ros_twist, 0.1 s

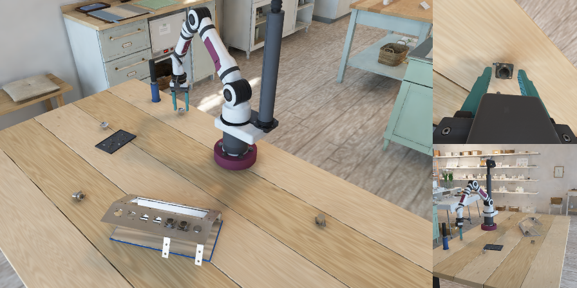R -76 -399 37, 1 1 -100, -58 81 0, 46. Camera 838 678 850, -59 -55 -59, -68 73 0

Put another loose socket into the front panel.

twist: {linear: {x: 0.000, y: 0.000, z: 0.000}, angular: {x: 0.00, y: 0.00, z: 0.00}}
gripper: {position: 0.016}
